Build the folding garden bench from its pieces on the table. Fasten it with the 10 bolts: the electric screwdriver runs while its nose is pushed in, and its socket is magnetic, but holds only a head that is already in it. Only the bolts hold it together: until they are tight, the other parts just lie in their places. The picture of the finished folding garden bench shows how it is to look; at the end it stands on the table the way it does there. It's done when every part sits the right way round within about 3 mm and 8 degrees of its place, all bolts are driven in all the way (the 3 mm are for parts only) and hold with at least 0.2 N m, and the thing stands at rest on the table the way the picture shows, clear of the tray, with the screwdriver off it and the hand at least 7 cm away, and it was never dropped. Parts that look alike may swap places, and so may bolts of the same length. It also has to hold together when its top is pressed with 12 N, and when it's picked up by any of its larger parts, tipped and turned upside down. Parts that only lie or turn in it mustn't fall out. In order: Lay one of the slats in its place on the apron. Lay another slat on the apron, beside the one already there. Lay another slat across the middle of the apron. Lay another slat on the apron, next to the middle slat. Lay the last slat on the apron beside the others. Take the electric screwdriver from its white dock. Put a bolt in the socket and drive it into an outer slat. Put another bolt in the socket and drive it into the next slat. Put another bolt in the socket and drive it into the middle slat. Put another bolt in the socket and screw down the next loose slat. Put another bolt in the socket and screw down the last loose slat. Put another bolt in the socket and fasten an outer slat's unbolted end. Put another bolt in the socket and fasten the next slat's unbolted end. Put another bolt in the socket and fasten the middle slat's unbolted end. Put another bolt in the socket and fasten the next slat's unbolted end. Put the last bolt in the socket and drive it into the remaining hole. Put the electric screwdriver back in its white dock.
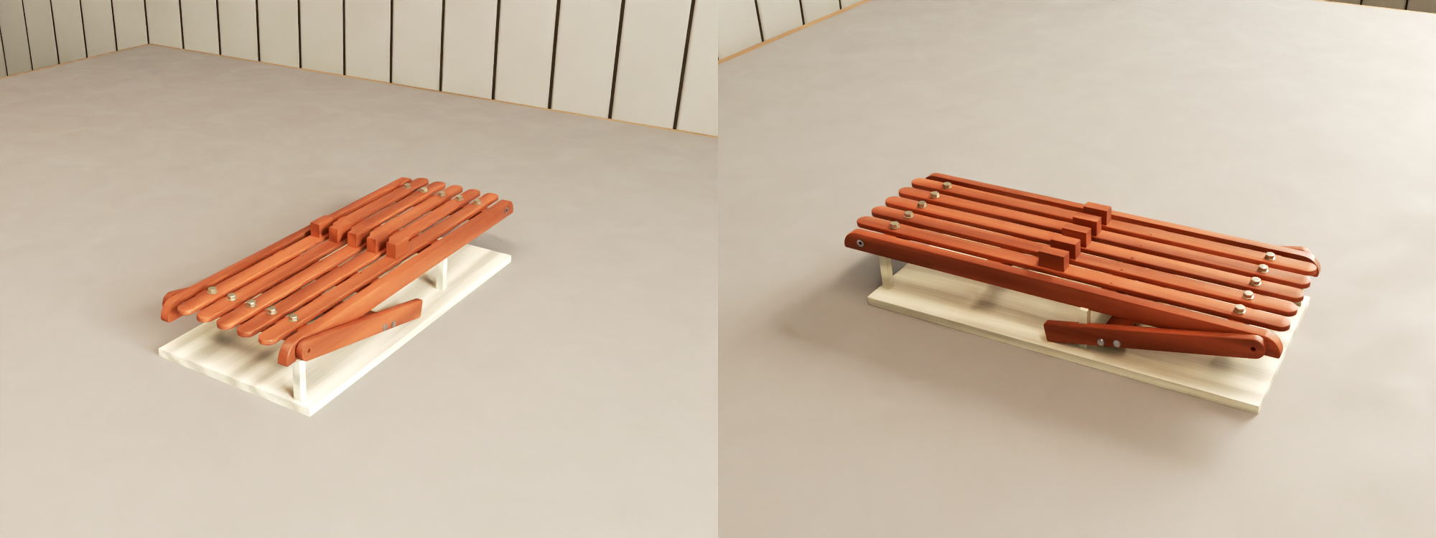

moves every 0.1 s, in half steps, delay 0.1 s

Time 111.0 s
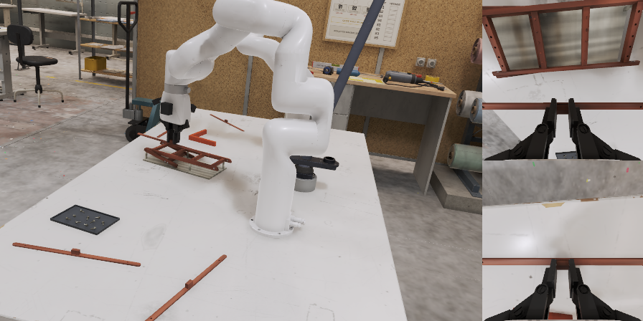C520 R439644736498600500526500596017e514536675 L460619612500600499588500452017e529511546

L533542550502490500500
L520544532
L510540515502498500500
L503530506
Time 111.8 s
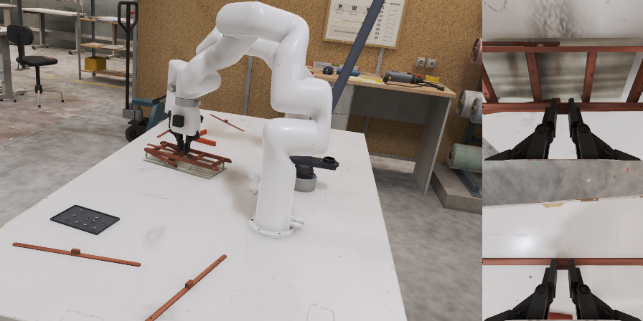C520 R439644736498600500526500596017e514536675 L465631620500600500590500456017e528515556

hold
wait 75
L500504500498498500500
L500506500
L500508502498500500500
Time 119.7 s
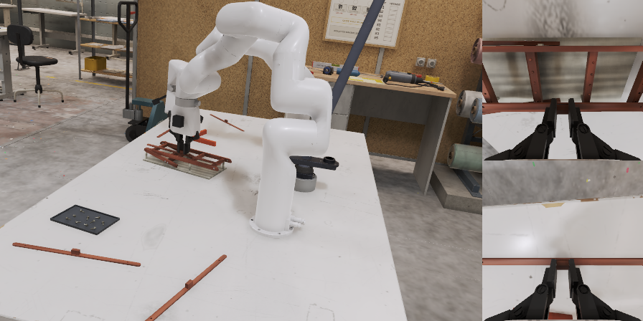C520 R439644736498600500526500596017e514536675 L465631620500600499590499457017e528515556

L500506502
hold
L500504500
L500504500
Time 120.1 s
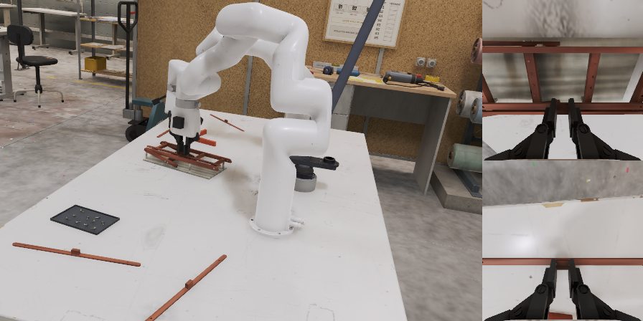C520 R439644736498600500526500596017e514536675 L465632620500600499590500457017e528516557

L500504500
L500502500
L500504500
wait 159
L500504500500500500514
L500504500500500500513
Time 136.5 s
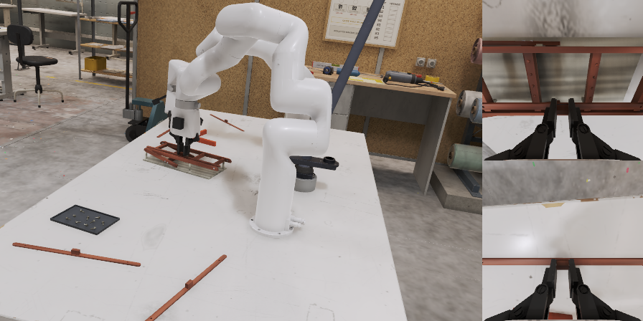C520 R439644736498600500526500596017e514536675 L465633620500600499590500457017e528516557

hold
hold
hold
hold
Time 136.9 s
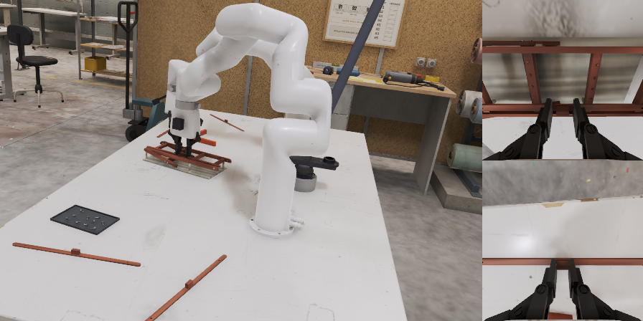C520 R439644736498600500526500596017e514536675 L465633620500600499590500457030e528516558

hold
R500498500 L502496500
R500494500 L500492498
R498482500 L497482496
R498470500 L493470491
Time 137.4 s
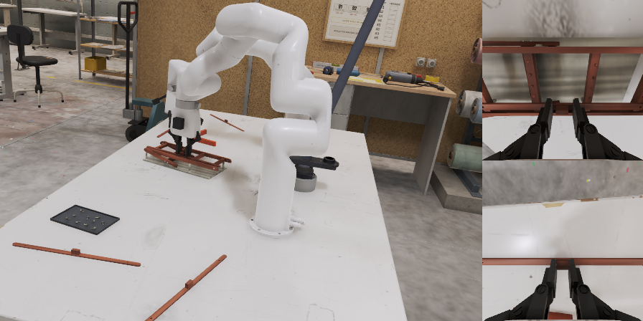C520 R439642736498600500526500596017e514536675 L465632619500600499590499457030e528515556

R499452494500496500500 L483458480500498500500
R504442487500492500500 L471452462500496500500
R508436471500486500500 L457454437500494500500
R513442450500478498500e543462478 L455464421500494498500
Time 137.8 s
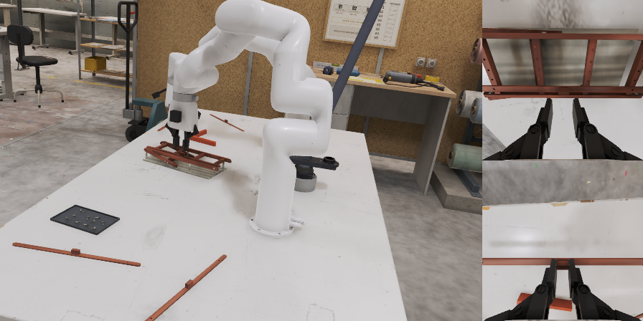C520 R439632734498600500522500597017e520529674 L460623614499600499591500459030e528512548

R516448425502470498500 L453478409500494498500
R520454410502466498500 L453484403500494500500
R523466404500466498500 L456492401500494500500
R526474398500464498500 L458494399500494500500
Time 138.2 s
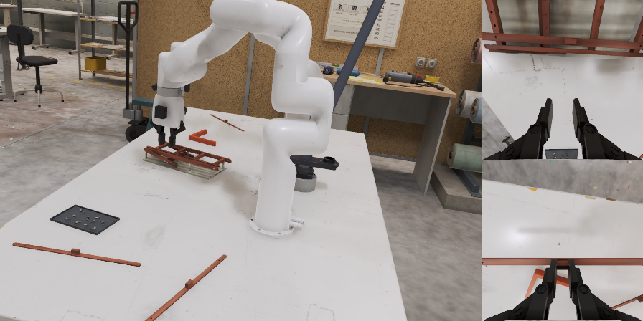C520 R443622718498600500501500600017e533520669 L450619594500600499593500463030e527509538

R525476390500464498500 L457496393500494500500
R526480394500464498500e556472498 L461498394500494500500
R528486391500464498500 L463500392500494500500
R528490391500464498500 L465502394500494500500
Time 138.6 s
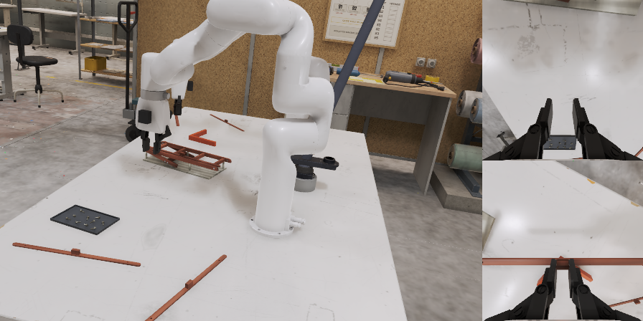C520 R449617695499600500474500597017e546514670 L442618572500600499594500467030e527508530

R526490394500464498500 L468502397500494500500
R527490389500464498500 L467502393500492500500
R529492387500464500500 L467504391500492500500
R526494392500464500500 L472508395500494500500
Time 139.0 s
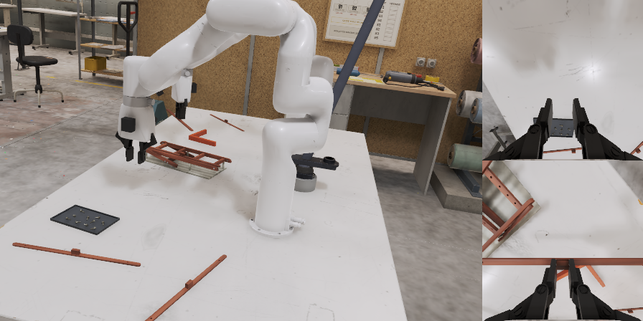C520 R455615672500600500450500587017e553511673 L435618550500600500596500471030e526508528

R525498388500464498500 L471508389500494500500
R525504388500464498500 L473510391500494500500e479506523
R524510396500464500500 L474512395500494500500
R526514396498464500500e504506467 L473514393500494502500
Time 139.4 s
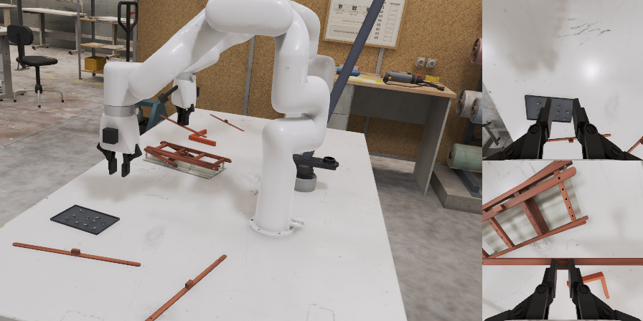C520 R460615649500600500429500570017e555511671 L429620527501600500597499475030e521510532

R527522399500466500500 L473514393500494502500
R524532408500466500500 L477516392500494500500
R515542431500472500500 L480518394500494500500
R510546452500480500500 L484522393498494500500
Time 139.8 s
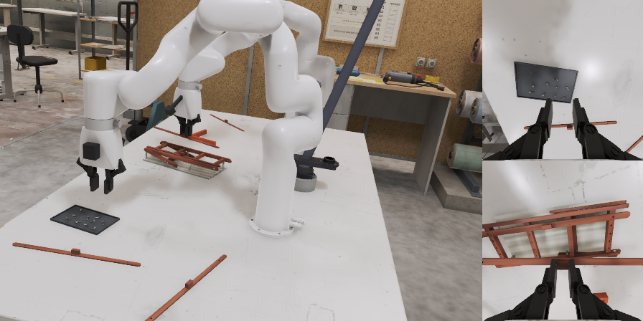C520 R466622627500600500412500548017e554513662 L424624501501600501598499480030e510514536

R506544473500488500500 L487524393498494502500e441530500
R502534488498494500500 L490528394500494502500
R500524498 L494534400500494500500
R500516502 L498540411500494500500
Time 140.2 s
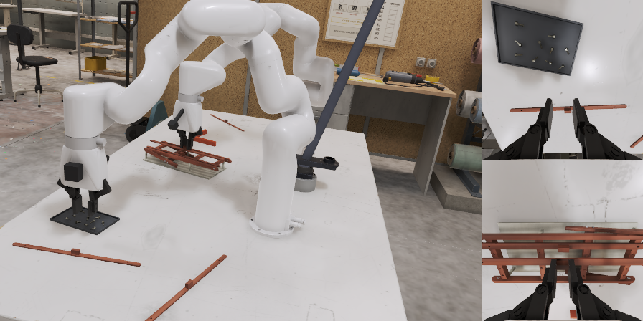C520 R466629624500600500410501543017e552516657 L421630479501600500599499485030e498521534

L501544435500496502500
L504540453500496502500
R500500500 L503528477
L501516490
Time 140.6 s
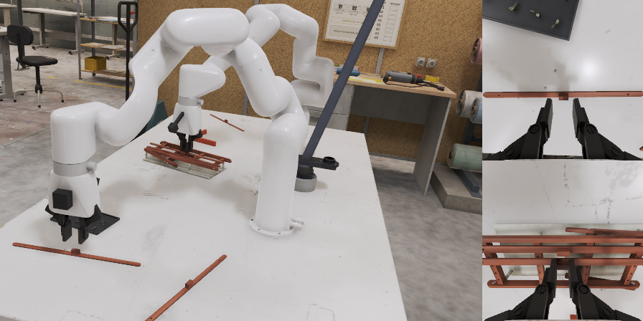C520 R467630624500600499410500543017e552516657 L422638469501600501599499487030e490526530

L500506498
hold
hold
hold
